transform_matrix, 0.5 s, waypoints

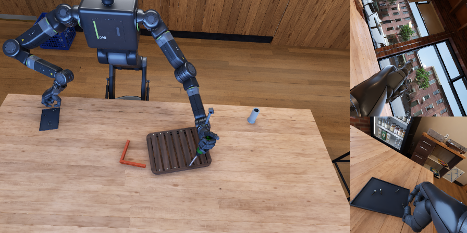R 348 -320 784, 21 1 -98, 3 -100 0, 4, tips 17 33 107, 18 61 108, 6 43 74, -10 40 66, -22 40 59. L 662 478 980, 62 -61 49, -68 -73 -6, 0, tips 65 -95 79, 21 -34 68, 5 -31 65, -11 -27 60, -28 -39 73. Base. Camera 1212 330 1881, -61 3 -79, -2 100 6
right matrix: 0.978 0.026 0.208 0.348 0.025 -1.000 0.005 -0.320 0.208 0.000 -0.978 0.784; gripper: 0.004; thumb: 0.017 0.033 0.107; index: 0.018 0.061 0.108; middle: 0.006 0.043 0.074; ring: -0.010 0.040 0.066; little: -0.022 0.040 0.059
left matrix: -0.393 -0.680 0.620 0.662 0.299 -0.731 -0.613 0.478 0.870 -0.056 0.490 0.980; gripper: 0.000; thumb: 0.065 -0.095 0.079; index: 0.021 -0.034 0.068; middle: 0.005 -0.031 0.065; ring: -0.011 -0.027 0.060; little: -0.028 -0.039 0.073
base: 0.000 0.000 0.000

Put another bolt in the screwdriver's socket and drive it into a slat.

right matrix: 0.977 0.025 0.210 0.352 0.024 -1.000 0.009 -0.321 0.210 -0.004 -0.978 0.767; thumb: 0.017 0.033 0.106; index: 0.018 0.061 0.107; little: -0.021 0.039 0.058
left matrix: -0.388 -0.680 0.622 0.661 0.305 -0.732 -0.609 0.478 0.870 -0.047 0.492 1.001; thumb: 0.064 -0.095 0.079; index: 0.022 -0.036 0.062; middle: 0.005 -0.035 0.059; ring: -0.012 -0.030 0.055; little: -0.028 -0.039 0.070
